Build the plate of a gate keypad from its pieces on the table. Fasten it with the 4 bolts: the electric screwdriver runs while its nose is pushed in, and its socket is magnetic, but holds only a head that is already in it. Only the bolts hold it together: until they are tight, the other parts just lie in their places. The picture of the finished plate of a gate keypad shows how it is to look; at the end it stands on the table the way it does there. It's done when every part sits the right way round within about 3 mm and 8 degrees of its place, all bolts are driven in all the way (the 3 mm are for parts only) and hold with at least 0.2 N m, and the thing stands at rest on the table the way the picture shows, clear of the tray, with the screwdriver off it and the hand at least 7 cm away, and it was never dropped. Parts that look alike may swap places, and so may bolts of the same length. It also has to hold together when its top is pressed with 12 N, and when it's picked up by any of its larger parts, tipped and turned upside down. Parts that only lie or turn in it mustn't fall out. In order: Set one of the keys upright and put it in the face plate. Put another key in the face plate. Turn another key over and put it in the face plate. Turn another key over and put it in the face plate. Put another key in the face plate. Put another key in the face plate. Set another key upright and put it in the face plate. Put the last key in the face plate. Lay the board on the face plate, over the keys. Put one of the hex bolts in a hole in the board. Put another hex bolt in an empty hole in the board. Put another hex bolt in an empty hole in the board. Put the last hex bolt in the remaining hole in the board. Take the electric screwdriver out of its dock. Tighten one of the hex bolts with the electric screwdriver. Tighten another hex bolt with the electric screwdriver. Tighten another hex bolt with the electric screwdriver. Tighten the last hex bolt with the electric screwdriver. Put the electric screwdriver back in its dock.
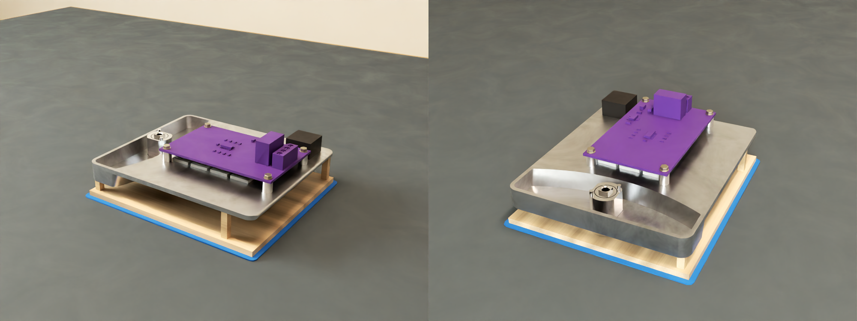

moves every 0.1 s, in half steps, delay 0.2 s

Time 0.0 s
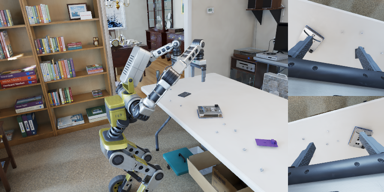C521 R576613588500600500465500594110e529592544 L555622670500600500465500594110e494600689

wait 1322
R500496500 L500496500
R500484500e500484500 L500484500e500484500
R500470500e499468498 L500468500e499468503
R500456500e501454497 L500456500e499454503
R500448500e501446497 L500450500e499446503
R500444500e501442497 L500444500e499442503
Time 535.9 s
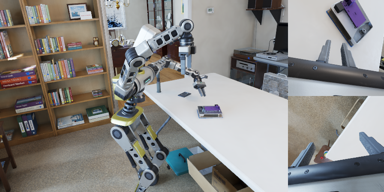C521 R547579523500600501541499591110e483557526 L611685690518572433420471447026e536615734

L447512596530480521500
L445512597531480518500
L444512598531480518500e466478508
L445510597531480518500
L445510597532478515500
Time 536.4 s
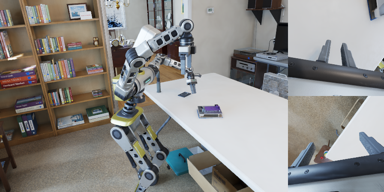C521 R547579523500600501541499591110e483558526 L596688717511591460437475426026e525608738

L446512594531478513500
L453514589530480512500
L462518575527484509500
L470522557519488506500
L482522536513492504500
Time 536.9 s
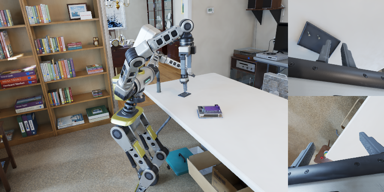C521 R547579523500600501541499591110e483557526 L582692743503599490456492410026e518602739

L493520517
L498512505
hold
L500502500
hold
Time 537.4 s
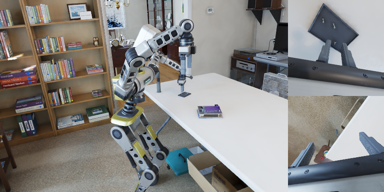C521 R547579523500600501541499591110e483557526 L578697752500600500462500407026e519601738

hold
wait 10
L500500500500498500483
L500508500500494500500
L500520500500490500500
L500530500500490500500
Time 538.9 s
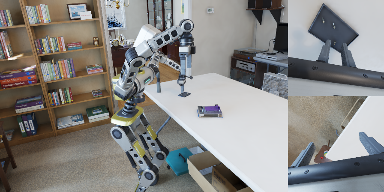C521 R547579523500600501541500591110e483557526 L578697752500600500463500407022e519601738

L501532502500494500500
L501526502
L500516500
L500508500
hold
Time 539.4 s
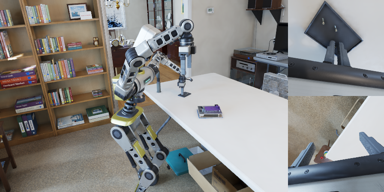C521 R547579523500600501541499591110e483557526 L578704752500600500469500405009e523604738

hold
hold
hold
L500504500500500500497
hold
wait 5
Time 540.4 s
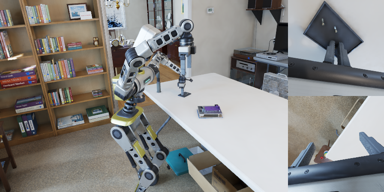C521 R547579523500600501541499591110e483557526 L578704752500600500469500405008e523605738

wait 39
L500502500
L500498500
L500490500
L500474500
L500464500e479490504
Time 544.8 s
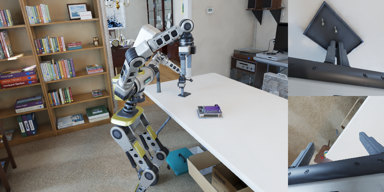C521 R547579523500600501541500591110e483557526 L578704752500600500469500405006e523604738

L500462500
L502464499
L502474499
L501484502
hold
